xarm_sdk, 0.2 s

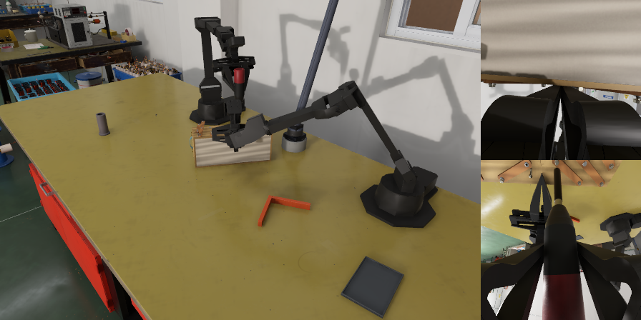R 237 -72 284, 29 68 -67, -92 40 1, 35. L 272 -65 135, -57 -76 -31, 80 -60 -1, 0. Camera 1002 781 664, -58 -64 -50, -74 67 1
right.set_servo_cartesian([236.6, -71.7, 284.1, 179.1, 47.6, -114.4])
right.set_gripper_position(456)
left.set_servo_cartesian([272.2, -65.4, 134.6, -177.4, 71.8, 55.5])
left.set_gripper_position(0)

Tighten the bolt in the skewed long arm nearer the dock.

right.set_servo_cartesian([244.3, -74.3, 286.7, 179.1, 47.8, -115.4])
right.set_gripper_position(327)
left.set_servo_cartesian([272.4, -65.3, 134.6, -177.7, 71.7, 55.3])
